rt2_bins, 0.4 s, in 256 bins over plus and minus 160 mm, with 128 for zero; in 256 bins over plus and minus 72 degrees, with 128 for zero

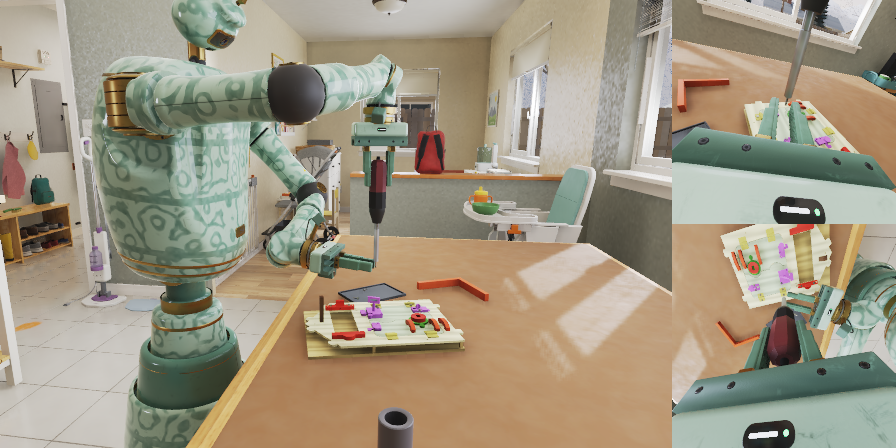R 484 -51 311, 0 0 -100, -96 -26 0, 34. L 466 -45 120, 98 -17 -8, -17 -98 0, 16. Base. Camera 536 -992 410, -15 97 -20, 99 15 0

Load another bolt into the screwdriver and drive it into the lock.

0 125 97 119 129 128 128 198 119 142 122 148 156 126 218 128 128 128
